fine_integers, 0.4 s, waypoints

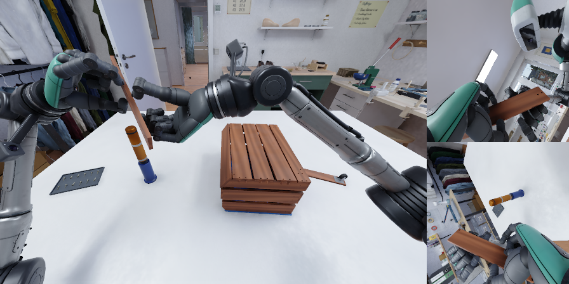R 429 138 1120, -22 95 22, 42 29 -86, 27, tips 16 17 107, 16 76 108, 6 43 74, -10 41 65, -21 40 59. L 455 152 1137, 23 -94 -25, 37 32 -87, 20, tips 17 -22 107, 17 -70 108, 7 -45 63, -10 -43 56, -22 -41 51. Base. Head 0 23. Camera 197 0 1217, 80 0 -59, 0 -100 0
42909,13831,112029,-12698,-4740,-2220,2737,1650,1722,10677,1633,7591,10785,609,4328,7383,-978,4074,6508,-2142,3962,5913,45477,15228,113699,2263,21918,-16036,2002,1654,-2232,10703,1704,-6959,10825,664,-4509,6250,-1003,-4340,5576,-2161,-4139,5104,0,0,0,-1,4000

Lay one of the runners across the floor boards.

45546,10654,111973,-12694,-4730,-2218,2772,1643,1718,10675,1629,7600,10782,611,4346,7364,-981,4102,6515,-2132,3915,5955,45476,15216,113706,2262,21920,-16035,462,1654,-2732,10503,1806,-6260,10575,666,-4512,6241,-1043,-4303,5560,-2092,-4057,5171,-1,0,0,7,4002
